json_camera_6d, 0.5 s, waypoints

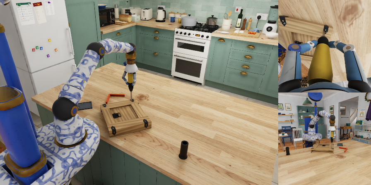R -53 -69 1470, 1 88 47, 100 -2 1, 29, tips 0 -30 146, 18 9 145, -17 8 145. Base. Camera 868, 0 -87 -49
{"arm": {"position": [-0.053, -0.069, 1.470], "rotation": [-0.022, -0.473, 0.881, 1.000, -0.023, 0.013], "gripper": 0.029, "thumb": [0.000, -0.030, 0.146], "index": [0.018, 0.009, 0.145], "middle": [-0.017, 0.008, 0.145]}, "base": [0.000, 0.000, 0.000]}

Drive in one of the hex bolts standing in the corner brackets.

{"arm": {"position": [-0.055, -0.065, 1.472], "rotation": [-0.023, -0.479, 0.878, 1.000, -0.011, 0.021], "gripper": 0.015, "thumb": [0.000, 0.004, 0.128], "index": [-0.008, -0.015, 0.123], "middle": [0.010, -0.017, 0.120]}, "base": [0.000, 0.000, 0.000]}
